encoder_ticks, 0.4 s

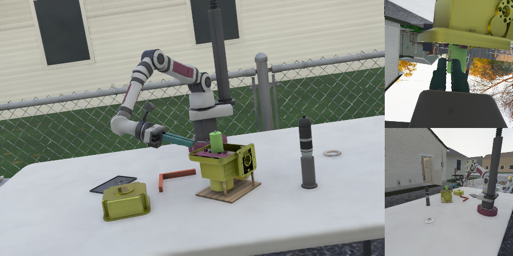R joints 35 58 78 35 105 8, 482 -62 928, 33 89 -30, -94 35 -1, 6. Camera 1689 -28 1258, -97 -2 -23, 2 99 -14
2446,2713,2931,2442,3243,2139,6

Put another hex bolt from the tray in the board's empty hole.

2439,2733,2920,2447,3267,2133,0
